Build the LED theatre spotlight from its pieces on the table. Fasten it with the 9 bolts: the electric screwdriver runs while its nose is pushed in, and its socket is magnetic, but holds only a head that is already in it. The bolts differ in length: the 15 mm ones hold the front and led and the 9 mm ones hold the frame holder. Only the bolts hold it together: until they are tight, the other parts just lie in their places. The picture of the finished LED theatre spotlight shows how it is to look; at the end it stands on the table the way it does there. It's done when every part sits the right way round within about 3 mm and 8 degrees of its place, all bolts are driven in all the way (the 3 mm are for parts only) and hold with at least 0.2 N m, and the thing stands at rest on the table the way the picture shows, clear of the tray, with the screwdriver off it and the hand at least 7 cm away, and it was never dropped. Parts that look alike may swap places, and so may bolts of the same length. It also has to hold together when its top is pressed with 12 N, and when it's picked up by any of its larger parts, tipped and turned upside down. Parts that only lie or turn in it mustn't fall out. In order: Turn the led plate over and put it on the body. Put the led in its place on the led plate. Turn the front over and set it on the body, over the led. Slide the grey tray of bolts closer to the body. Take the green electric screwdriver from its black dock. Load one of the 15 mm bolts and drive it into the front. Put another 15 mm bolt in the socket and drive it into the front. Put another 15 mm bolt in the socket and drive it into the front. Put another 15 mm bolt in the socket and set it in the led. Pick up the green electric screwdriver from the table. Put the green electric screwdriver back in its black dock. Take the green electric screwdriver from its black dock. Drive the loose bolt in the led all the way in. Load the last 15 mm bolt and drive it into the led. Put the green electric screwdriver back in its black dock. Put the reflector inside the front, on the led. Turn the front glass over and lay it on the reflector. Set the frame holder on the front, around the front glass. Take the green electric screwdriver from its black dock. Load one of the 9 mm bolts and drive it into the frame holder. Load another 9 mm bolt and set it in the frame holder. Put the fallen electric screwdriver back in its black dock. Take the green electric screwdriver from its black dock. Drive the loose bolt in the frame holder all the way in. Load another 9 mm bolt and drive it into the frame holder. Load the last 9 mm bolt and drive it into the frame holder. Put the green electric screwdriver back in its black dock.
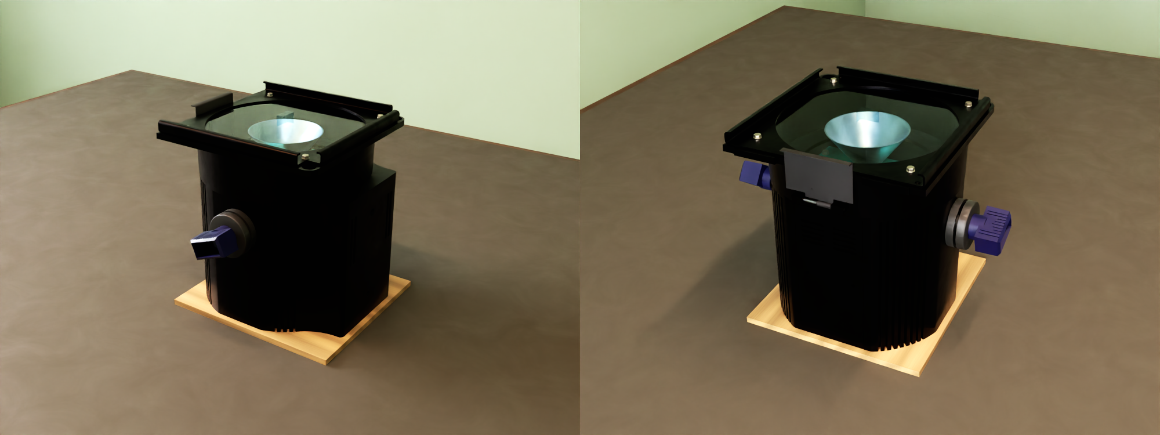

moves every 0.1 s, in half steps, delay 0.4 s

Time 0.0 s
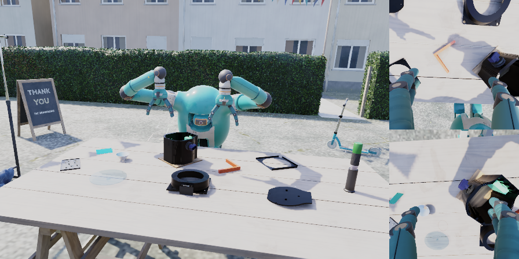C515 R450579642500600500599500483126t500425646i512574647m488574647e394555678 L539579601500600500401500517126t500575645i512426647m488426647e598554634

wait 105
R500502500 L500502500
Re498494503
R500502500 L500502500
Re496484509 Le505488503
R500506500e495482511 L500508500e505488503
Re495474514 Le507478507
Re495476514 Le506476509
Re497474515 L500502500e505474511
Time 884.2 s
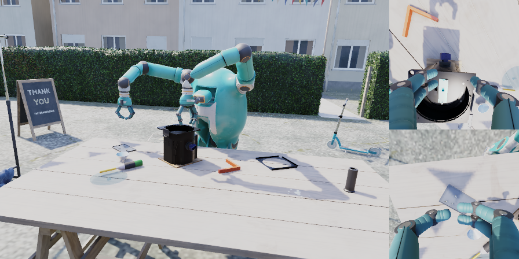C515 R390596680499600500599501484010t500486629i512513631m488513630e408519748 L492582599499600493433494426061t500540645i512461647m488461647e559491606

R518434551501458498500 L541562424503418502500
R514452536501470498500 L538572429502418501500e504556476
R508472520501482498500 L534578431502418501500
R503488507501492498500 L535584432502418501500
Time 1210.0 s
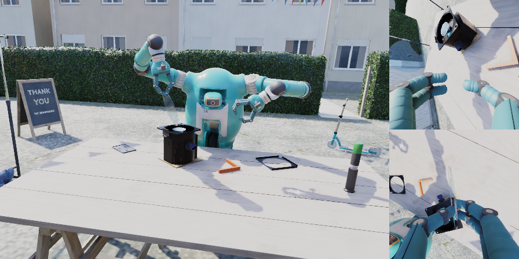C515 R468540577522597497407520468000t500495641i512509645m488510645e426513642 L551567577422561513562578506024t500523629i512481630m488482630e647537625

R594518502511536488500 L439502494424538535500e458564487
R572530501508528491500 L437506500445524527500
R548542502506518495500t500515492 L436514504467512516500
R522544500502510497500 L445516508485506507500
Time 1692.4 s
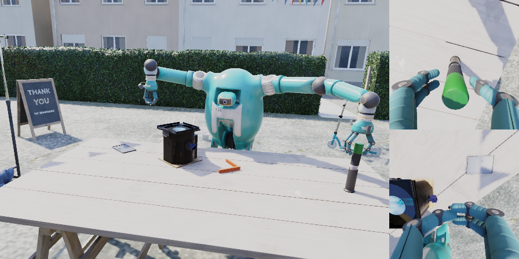C515 R435569656500600500430500571000t500496628i512503629m488504630e428526729 L685597542497600503600503503055t500537645i512465646m488465646e667529612

L500502500
hold
hold
hold
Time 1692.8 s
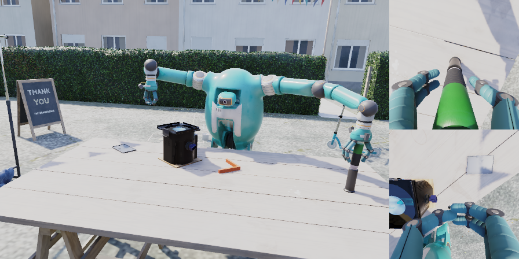C515 R435569656500600500430500571000t500496628i512503629m488504630e428526729 L685604542497600503600503503055t500537645i512465646m488465646e666534611

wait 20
L500502500
L501506498
L501512498
L501514498
L501512498
L500506497
hold
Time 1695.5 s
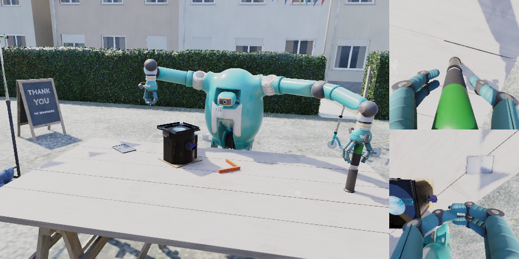C515 R435569656500600500430500571000t500496628i512503629m488504630e428526729 L685605541497600503600503503055t500537645i512465646m488465646e666535611

hold
Lt500495500i500505500m500505500
hold
Lm500505500
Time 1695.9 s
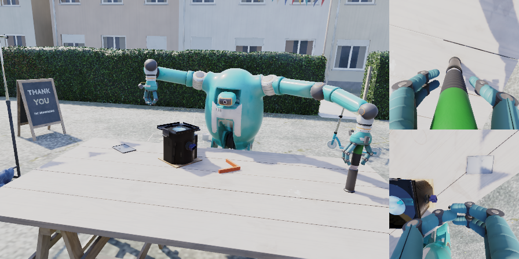C515 R435569656500600500430500571000t500496628i512503629m488504630e428526729 L686607541497600503600503503055t500537645i512465646m488465646e665536610

Lt500495500i500504500m500504500
hold
Lt500488497i500509498m500509498
Lt500481494i500515496m500515496
Lt500502501i500499501m500499501
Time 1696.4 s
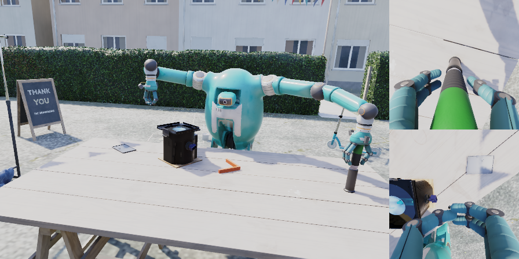C515 R435569656500600500430500571000t500496628i512503629m488504630e428526729 L686607541497600503600503503047t500533645i512469646m488469646e665536610

Lt500503502i500498502m500497502
Lt500494499i500505499m500504499
Lt500482494i500514496m500514496
L500498500t500477491i500517494m500518494
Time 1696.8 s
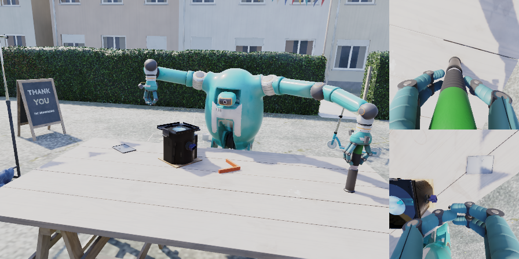C515 R435569656500600500430500571000t500496628i512503629m488504630e428526729 L686607541497600503600503503029t500523643i512477645m488477645e665536610

Lt500480492
Lt500479492i500517495m500516495
hold
hold
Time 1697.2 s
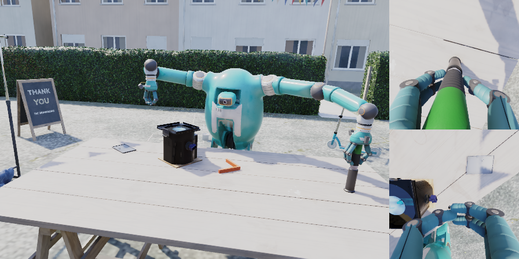C515 R435570656500600500430500571000t500496628i512503629m488504630e428526729 L686607541497600503600503503028t500523644i512477646m488478645e665536610

hold
Lm500515495
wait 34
L500488500
L500472500
L500450500
L500432500
L500422500
L502422501e498460503
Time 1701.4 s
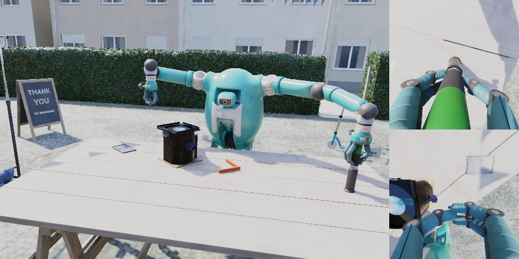C515 R435570656500600500430500571000t500496628i512503629m488504630e428526729 L686607541497600503600503503026t500522644i512478646m488479646e665536610

L502424501
L502424501
L485432507
L460446519500498503500i500517494
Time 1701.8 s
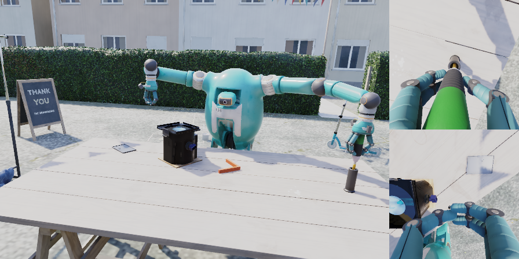C515 R435569656500600500430500571000t500496628i512503629m488504630e428526729 L686596541497600502600503503026t500522644i512478646m488479646e666530611

L433462529
L412472536502500504500
L400478538
L399478540503500502500e518476527
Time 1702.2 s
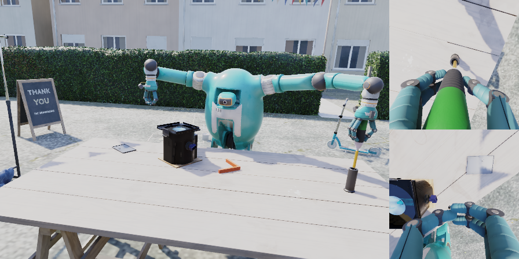C515 R435569656500600500430500571000t500496628i512503629m488504630e428526729 L685578541497600502600503503026t500522644i512478646m488479646e666522612

L399476540502500504500
L398476538504500505500
L399476537
L400480538502500504500
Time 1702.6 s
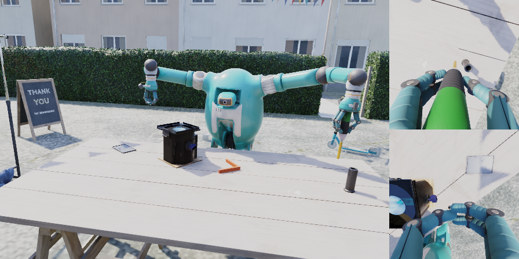C515 R435569656500600500430500571000t500496628i512503629m488504630e428526729 L667571549496600503600504503026t500522644i512478646m488479646e674516621

L402480539502500504500
L402480539504500505500
L402480536e480488484
L402480536502500504500
